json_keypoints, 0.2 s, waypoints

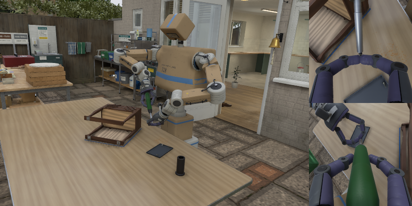R 301 54 224, 26 68 -68, 63 -66 -41, 23, tips 0 -19 145, 0 21 146. L 340 153 120, 0 -71 -71, -97 18 -18, 0, tips 0 6 129, 0 -6 130. Base. Camera 1124 1257 654, -56 -78 -28, -82 57 4
{"right": {"points": [269.3, -27.9, 306.5, 287.2, 67.8, 233.1, 314.1, 39.7, 215.5], "thumb": [0.0, -18.7, 145.2], "index": [0.0, 20.5, 146.1]}, "left": {"points": [340.0, 238.0, 204.9, 330.4, 154.9, 118.2, 349.7, 151.2, 121.9], "thumb": [0.0, 6.1, 129.4], "index": [0.0, -5.9, 130.1]}, "base": [0.0, 0.0, 0.000]}

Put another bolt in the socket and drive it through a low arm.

{"right": {"points": [269.2, -28.2, 307.1, 291.7, 62.6, 230.7, 309.3, 44.3, 219.2], "thumb": [0.0, 8.4, 131.5], "index": [0.0, -19.6, 123.8]}, "left": {"points": [340.0, 237.0, 206.2, 330.4, 154.0, 119.5, 349.7, 150.3, 123.2], "thumb": [0.0, 3.5, 127.9], "index": [0.0, -0.5, 126.6]}, "base": [0.0, -0.2, 0.000]}
